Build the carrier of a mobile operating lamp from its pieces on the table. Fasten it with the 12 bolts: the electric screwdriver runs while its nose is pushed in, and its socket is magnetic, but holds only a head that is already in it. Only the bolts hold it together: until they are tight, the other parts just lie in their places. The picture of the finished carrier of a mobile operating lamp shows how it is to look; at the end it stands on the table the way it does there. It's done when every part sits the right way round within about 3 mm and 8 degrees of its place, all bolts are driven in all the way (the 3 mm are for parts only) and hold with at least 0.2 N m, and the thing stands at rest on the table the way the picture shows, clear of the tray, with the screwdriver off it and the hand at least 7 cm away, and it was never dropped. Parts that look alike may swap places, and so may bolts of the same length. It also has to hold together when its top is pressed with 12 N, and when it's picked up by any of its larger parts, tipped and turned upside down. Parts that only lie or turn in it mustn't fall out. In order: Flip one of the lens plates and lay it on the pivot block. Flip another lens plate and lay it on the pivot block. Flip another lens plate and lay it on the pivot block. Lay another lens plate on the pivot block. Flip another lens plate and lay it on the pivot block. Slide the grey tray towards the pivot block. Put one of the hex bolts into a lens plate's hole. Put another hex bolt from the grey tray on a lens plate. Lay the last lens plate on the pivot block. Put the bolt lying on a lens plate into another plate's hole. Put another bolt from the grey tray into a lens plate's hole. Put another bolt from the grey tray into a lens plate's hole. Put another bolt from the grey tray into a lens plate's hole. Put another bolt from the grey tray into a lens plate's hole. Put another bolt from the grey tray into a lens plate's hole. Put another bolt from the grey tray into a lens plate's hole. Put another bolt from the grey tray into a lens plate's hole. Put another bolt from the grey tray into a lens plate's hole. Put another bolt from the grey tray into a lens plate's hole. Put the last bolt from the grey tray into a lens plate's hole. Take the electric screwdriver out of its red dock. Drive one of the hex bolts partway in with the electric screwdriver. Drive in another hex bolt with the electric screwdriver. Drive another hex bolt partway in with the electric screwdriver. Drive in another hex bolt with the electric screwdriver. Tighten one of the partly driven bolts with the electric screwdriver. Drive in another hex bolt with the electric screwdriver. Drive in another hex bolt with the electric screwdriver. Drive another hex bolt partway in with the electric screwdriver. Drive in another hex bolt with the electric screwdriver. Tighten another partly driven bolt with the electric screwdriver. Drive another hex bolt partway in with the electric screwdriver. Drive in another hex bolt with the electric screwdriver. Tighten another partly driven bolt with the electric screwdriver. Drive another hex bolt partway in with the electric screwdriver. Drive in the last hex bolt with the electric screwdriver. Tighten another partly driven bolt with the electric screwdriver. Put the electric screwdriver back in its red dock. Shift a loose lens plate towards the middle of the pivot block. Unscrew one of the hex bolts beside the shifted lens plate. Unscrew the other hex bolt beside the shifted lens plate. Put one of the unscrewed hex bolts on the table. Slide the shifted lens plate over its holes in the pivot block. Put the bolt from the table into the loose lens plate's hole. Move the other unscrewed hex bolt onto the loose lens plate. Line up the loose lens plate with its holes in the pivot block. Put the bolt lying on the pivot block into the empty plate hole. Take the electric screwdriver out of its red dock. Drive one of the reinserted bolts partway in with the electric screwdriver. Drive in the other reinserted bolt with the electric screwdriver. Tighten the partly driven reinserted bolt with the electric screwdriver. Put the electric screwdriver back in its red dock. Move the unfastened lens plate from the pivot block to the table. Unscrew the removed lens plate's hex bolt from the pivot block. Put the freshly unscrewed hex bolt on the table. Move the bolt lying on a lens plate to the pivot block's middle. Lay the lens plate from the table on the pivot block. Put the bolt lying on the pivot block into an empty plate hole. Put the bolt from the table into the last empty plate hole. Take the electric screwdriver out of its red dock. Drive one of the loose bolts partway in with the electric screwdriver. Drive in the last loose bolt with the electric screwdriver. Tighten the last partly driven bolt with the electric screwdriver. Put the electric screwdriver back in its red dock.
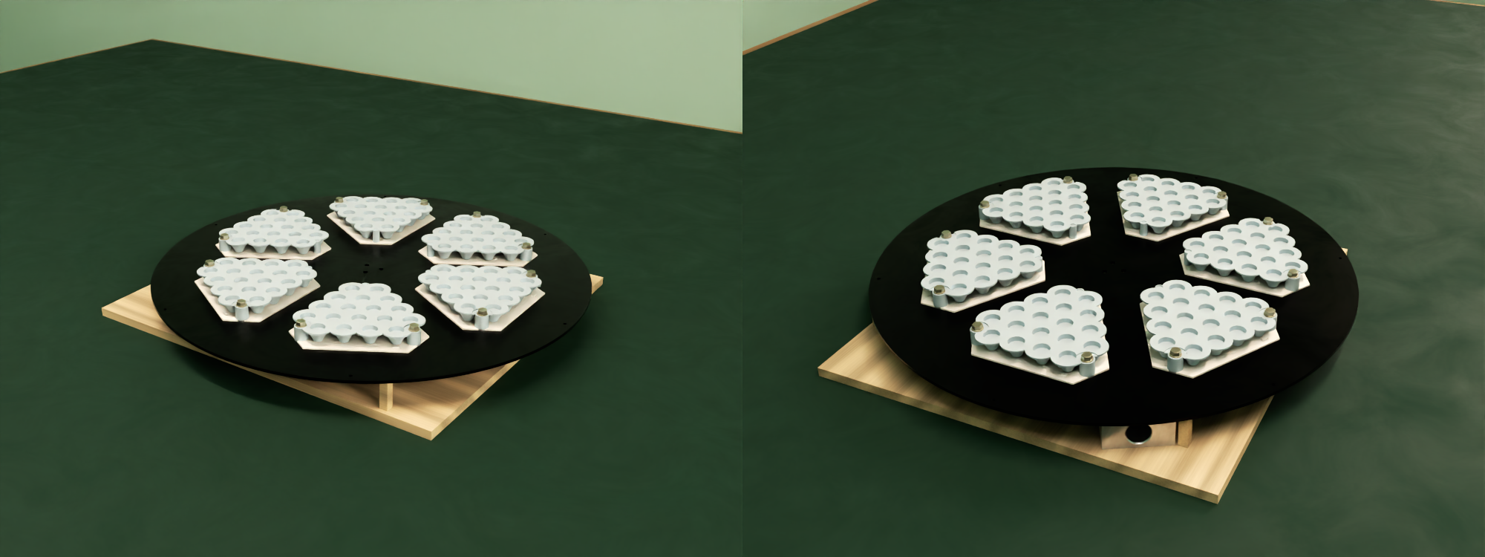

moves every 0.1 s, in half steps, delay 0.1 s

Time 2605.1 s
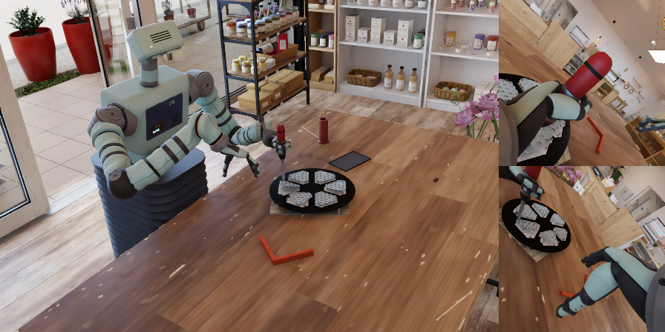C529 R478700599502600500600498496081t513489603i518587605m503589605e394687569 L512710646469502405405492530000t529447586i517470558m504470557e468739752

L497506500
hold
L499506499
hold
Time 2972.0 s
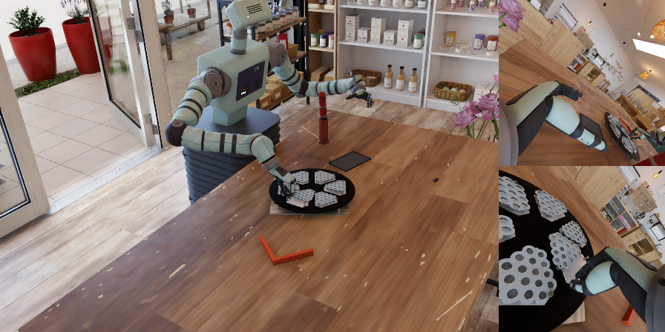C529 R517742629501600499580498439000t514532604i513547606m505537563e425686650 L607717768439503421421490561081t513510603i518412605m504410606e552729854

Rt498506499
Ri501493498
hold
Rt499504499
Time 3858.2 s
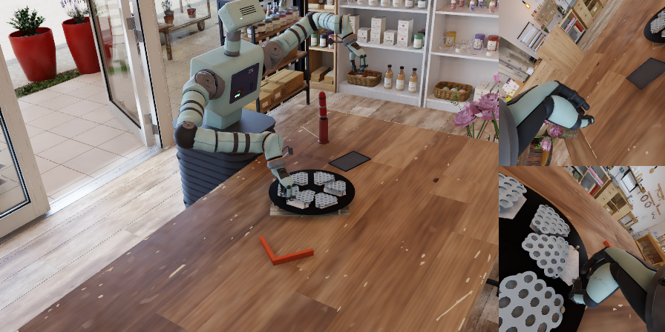C529 R518743626500600502539502408008t515524591i514555592m505536562e435683638 L605680766500600502433499574010t513473605i518449605m503450605e567647855

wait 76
R499498501500502500500t500501500i500499500
R499498501500506500500
R499498501500512500500
R497498500500520500500
R496498501500524500500
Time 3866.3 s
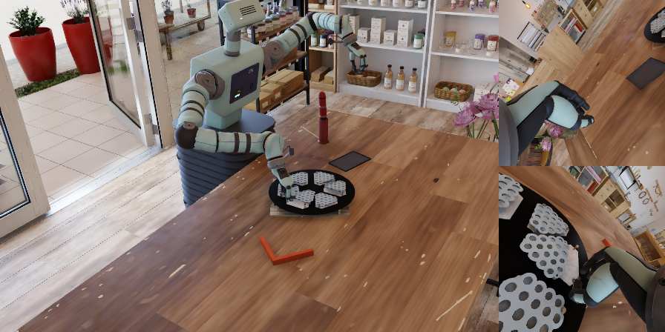C529 R518744626500600502532502405007t515525591i515554592m505536562e436684638 L605680766500600502433499574010t513473605i518449605m503450605e567647855

R496498501500522500500
R499500501500516500500
hold
hold
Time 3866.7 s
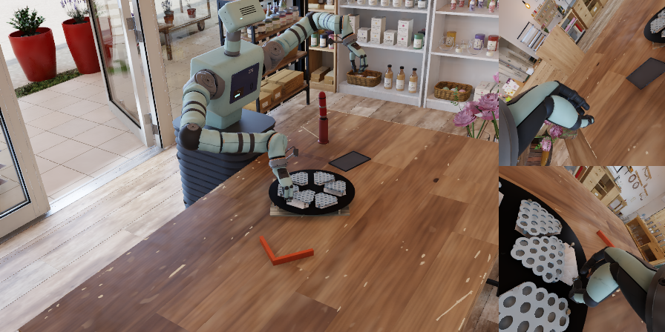C529 R518744626500600502519502402007t515525591i515554592m505536562e439685638 L605680766500600502433499574010t513473605i518449605m503450605e567647855

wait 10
Ri500499500
R499496499t500504500i501495500
hold
R499498499i501495500
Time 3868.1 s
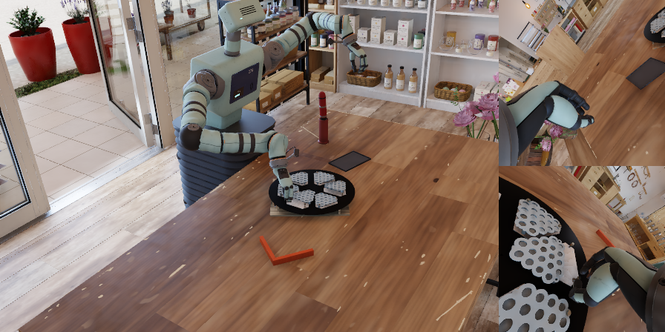C529 R518744626500600502519502402003t515528591i515551592m505536562e439685638 L605680766500600502433499574010t513473605i518449605m503450605e567647855

Ri501495500
Rt500502500i500495500
R499496501t500503500i500495500
Rt500504499i500496499
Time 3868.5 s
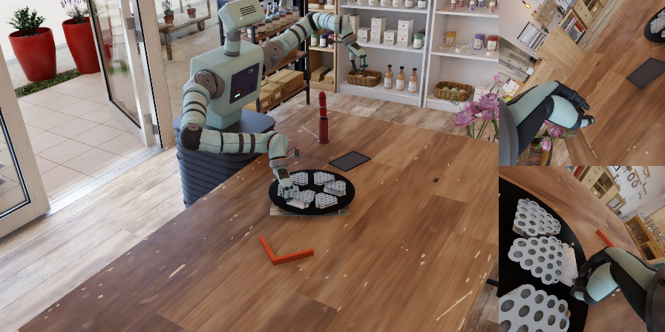C529 R518744625500600502519502402000t515530591i516545592m505536562e439685638 L605680766500600502433499574010t513473605i518449605m503450605e567647855

Rt500504499i500499499
Rt500502498i501497498m500500499
R499498501t500503498i501495497m500500498
Rm500500497
Rm500500497
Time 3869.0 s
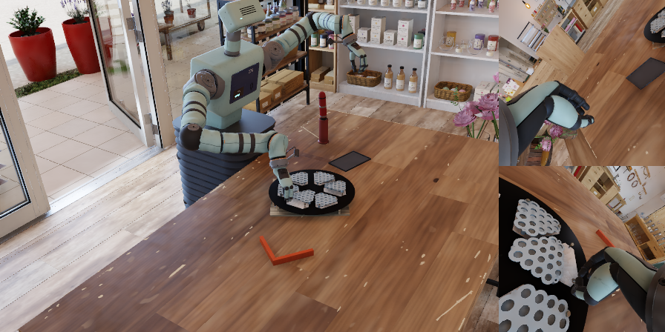C529 R518744625500600502519502402000t515531591i516545592m505536561e439685638 L605680766500600502433499574010t513473605i518449605m503450605e567647855

R497498503500494500500m500500497
R497498503500482500500m500500497
R497498503500466500500
R497500503500454500500m500500498
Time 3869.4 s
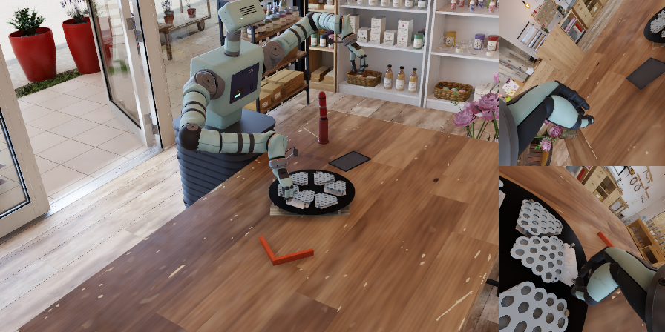C529 R518744626500600502528502404000t514531590i516545592m505536558e436684638 L606680766500600502433499574010t513473605i518449605m503450605e567647855

R497498503500448500500m500501498
R497498503500446500500
R499498501500446497500t501503499
R499498501500446497500
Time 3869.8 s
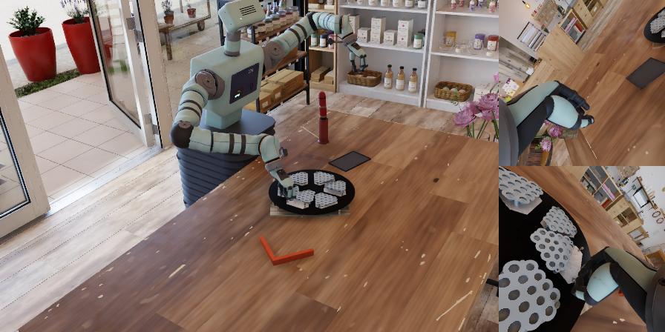C529 R517744626499600501563502422000t514531590i516546592m505537555e429681639 L605680766500600502433499574010t513473605i518449605m503450605e567647855

R499498501500446500500
R497498503501446501500
R497498503501446499500
R497500503501448499500t500502499
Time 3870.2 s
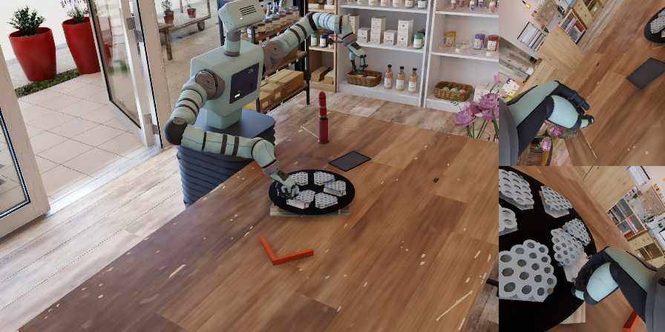C529 R517744626498600501589502454000t515532590i515546593m505537555e426678639 L606680766500600502433499574010t513473605i518449605m503450605e567647855

R497498503500448500500
R499498501500446500500
R499496499500446500500
R497496500500448500500
